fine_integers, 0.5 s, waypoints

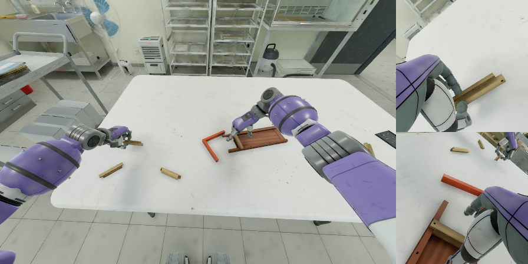R 556 -200 798, -4 -2 -100, -18 98 -2, 64, tips 17 -7 125, 15 101 125, 6 43 74, -10 40 66. L 534 338 782, 4 0 -100, -99 10 -4, 2, tips 17 -34 106, 18 -57 108, 6 -45 63, -10 -43 56. Base. Head 0 50. Camera 164 0 1307, 64 0 -77, 0 -100 0
55562,-19979,79754,2849,-30842,323,6414,1743,-669,12464,1481,10146,12503,649,4344,7407,-979,4015,6587,53393,33794,78162,-20865,23117,-475,244,1742,-3369,10621,1837,-5748,10789,636,-4478,6269,-996,-4337,5564,0,0,0,0,8732

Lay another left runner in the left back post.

55560,-19983,79755,2854,-30840,324,6984,1571,-1149,12306,1519,10536,12354,647,4366,7330,-981,4053,6562,53393,33794,78165,-20866,23117,-476,0,1769,-3846,10374,2037,-5048,10389,637,-4409,6321,-995,-4344,5565,-2,-8,-4,0,8724
